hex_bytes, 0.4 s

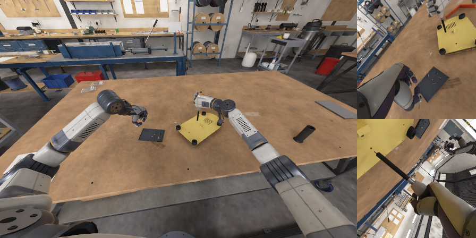R 117 392 648, -14 5 99, -98 12 -14, 0, tips 35 64 103, 20 38 67, 5 37 67, -9 33 63, -22 31 61. L -193 441 456, 1 100 -1, -37 -1 -93, 3, tips 17 -34 107, 18 -60 108, 6 -44 74, -10 -40 66, -21 -39 59. Base. Head 12 42. Camera 583, 0 67 74, 100 0 0

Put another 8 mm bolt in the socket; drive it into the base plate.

88581F80E800800800FFF800800800800800800800800800800800800800800800800800800800800800F84800800800800800800800800800800800800800800800800800800800800
